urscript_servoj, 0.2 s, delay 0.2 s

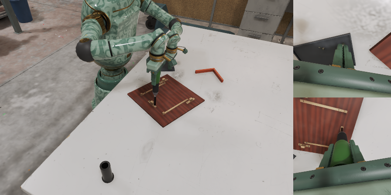R joints 115 63 -93 100 136 -118 78, 515 -352 187, -1 0 -100, -1 -100 0, 36. L joints 73 15 -74 101 106 -126 -56, 455 21 15, -1 0 -100, 2 -100 0, 2. Torso joints 216. Base. Camera 815 -1074 792, -32 66 -68, 90 44 0
servoj([2.0041, 1.0922, -1.6262, 1.7503, 2.3802, -2.0566, 1.3665]) # right
rq_move(171) # right
servoj([1.2679, 0.2649, -1.2924, 1.7567, 1.8583, -2.2042, -0.9717]) # left
rq_move(251) # left
set_torso([0.216])
set_base([0.000, 0.000, 0.0000])

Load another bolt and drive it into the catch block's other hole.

servoj([1.9892, 1.0968, -1.6235, 1.7558, 2.3607, -2.0406, 1.3579]) # right
rq_move(253) # right
servoj([1.3523, 0.2700, -1.3128, 1.7729, 1.9477, -2.2027, -0.6812]) # left
rq_move(255) # left
set_torso([0.215])
